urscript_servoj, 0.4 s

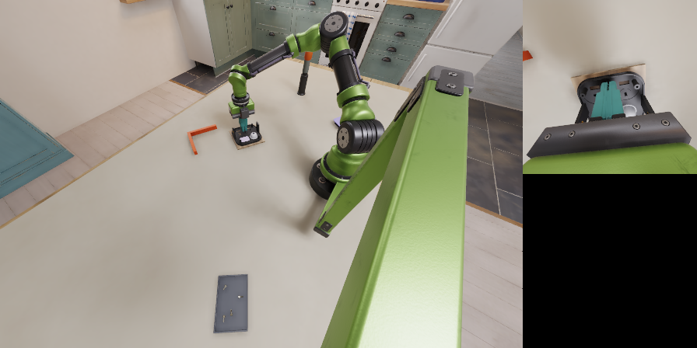R joints 50 59 67 101 -82 76 -130, 434 -38 786, 0 0 -100, -56 -83 0, 1. Camera 21 439 1297, 33 -49 -81, -83 -56 0
servoj([0.8748, 1.0297, 1.1612, 1.7629, -1.4331, 1.3265, -2.2693])
rq_move(251)

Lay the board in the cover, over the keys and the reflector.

servoj([0.8745, 1.0302, 1.1602, 1.7630, -1.4333, 1.3254, -2.2685])
rq_move(210)
